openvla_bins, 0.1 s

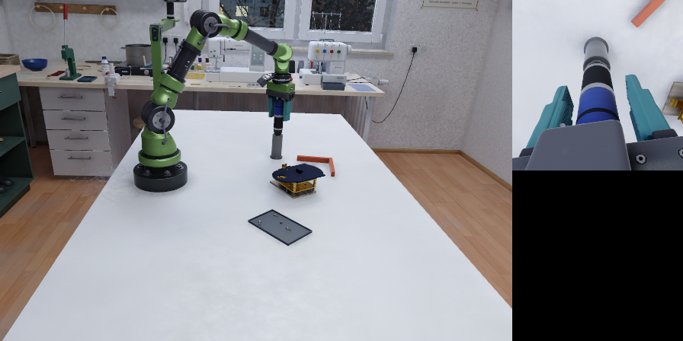R 85 -202 1463, -3 91 41, 74 29 -60, 58. Camera 571, 4 -91 -41

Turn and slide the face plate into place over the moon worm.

128 127 128 128 128 128 157
